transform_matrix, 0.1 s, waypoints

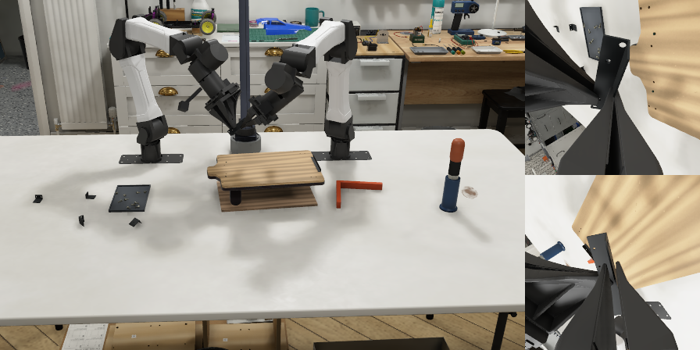R 302 -45 207, 31 60 -74, -42 -61 -67, 8. L 297 -11 204, -4 -76 -65, 31 61 -73, 0. Camera 1876 -40 835, -90 5 -44, 5 100 0
right matrix: 0.854 -0.420 0.307 0.302 -0.516 -0.609 0.602 -0.045 -0.066 -0.673 -0.737 0.207; gripper: 0.008
left matrix: -0.951 0.307 -0.039 0.297 0.229 0.613 -0.756 -0.011 -0.209 -0.728 -0.653 0.204; gripper: 0.000

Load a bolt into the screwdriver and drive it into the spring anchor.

right matrix: 0.853 -0.419 0.312 0.306 -0.518 -0.608 0.602 -0.065 -0.062 -0.675 -0.735 0.225
left matrix: -0.950 0.311 -0.043 0.297 0.234 0.612 -0.756 -0.011 -0.209 -0.728 -0.653 0.204
